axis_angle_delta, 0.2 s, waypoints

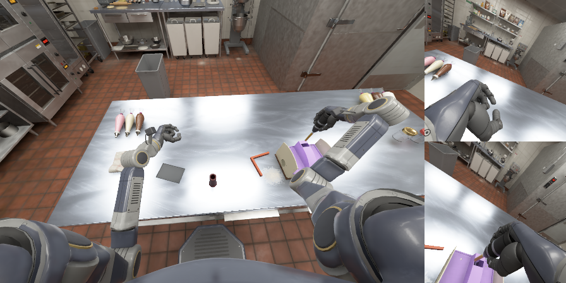R 513 -529 325, 8 2 -100, 99 -14 7, 27, tips 14 26 124, 24 68 125, 5 68 125, -10 43 56, -22 42 51. L 543 112 294, 36 -79 -49, -91 -42 0, 4, tips 17 -33 107, 18 -60 108, 6 -44 74, -10 -41 66, -22 -39 59. Base. Camera 107 -7 802, 59 -4 -80, -7 -100 0

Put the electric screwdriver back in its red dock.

right position: -0.9 4.5 -0.8; rotation: 0.08 0.48 0.87 1.1; gripper: 1.2; thumb: 0.4 3.1 -1.2; index: -0.3 -1.7 -0.6; middle: 0.0 -1.5 -0.6; ring: 0.0 0.0 0.0; little: 0.1 -0.1 0.1
left position: 0.0 0.0 0.0; rotation: -0.90 -0.41 0.12 0.1; gripper: 0.3; thumb: 0.0 0.0 0.0; index: 0.0 0.0 0.0; middle: 0.0 0.0 0.0; ring: 0.0 0.0 -0.1; little: 0.0 0.0 0.0
base: 0.0 0.0 0.0
